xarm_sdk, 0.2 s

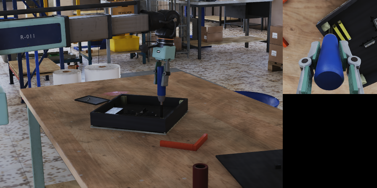R 735 147 197, -14 -3 -99, -25 97 0, 31. Base. Camera 16 -1396 583, 37 90 -25, 92 -39 -2
arm.set_servo_cartesian([734.6, 147.5, 196.6, 179.8, -8.2, -165.5])
arm.set_gripper_position(275)
base.move(0.0, 0.0, 0.0)

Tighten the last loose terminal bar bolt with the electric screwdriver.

arm.set_servo_cartesian([732.7, 148.3, 197.6, 179.8, -8.2, -165.5])
arm.set_gripper_position(191)
